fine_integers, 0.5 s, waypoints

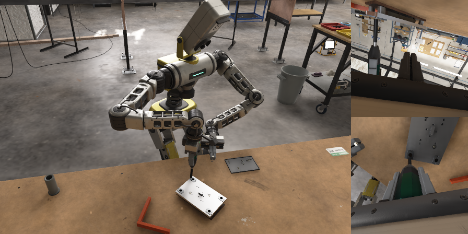R 386 -283 149, 1 0 -100, 53 -85 0, 35. L 392 -153 91, 70 -70 -11, 71 71 0, 2. Base. Camera 944 -883 925, -62 55 -57, 65 76 2
38618,-28258,14937,-30197,-8635,-164,3461,39199,-15273,9052,6562,15847,-5871,171,0,0,0

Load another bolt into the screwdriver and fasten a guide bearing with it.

38571,-28268,14508,-30171,-8622,-159,2493,39229,-15283,9044,6560,15852,-5872,0,1,1,-1
